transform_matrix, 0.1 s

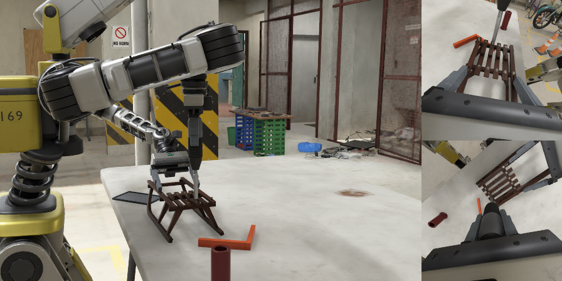R 359 -25 259, 1 0 -100, 34 94 0, 37. L 347 104 107, 3 -85 -52, -100 -3 0, 103. Base. Camera 22 -1134 447, 32 93 -16, 95 -32 0
right matrix: -0.939 0.344 0.005 0.359 0.344 0.939 0.002 -0.025 -0.005 0.003 -1.000 0.259; gripper: 0.037
left matrix: 0.015 -0.999 0.029 0.347 -0.520 -0.033 -0.853 0.104 0.854 -0.002 -0.521 0.107; gripper: 0.103
base: 0.000 0.000 0.000

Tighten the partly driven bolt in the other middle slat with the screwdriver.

right matrix: -0.939 0.344 0.006 0.360 0.344 0.939 0.002 -0.025 -0.005 0.004 -1.000 0.258; gripper: 0.027
left matrix: 0.016 -0.999 0.028 0.347 -0.530 -0.032 -0.848 0.105 0.848 -0.001 -0.530 0.102
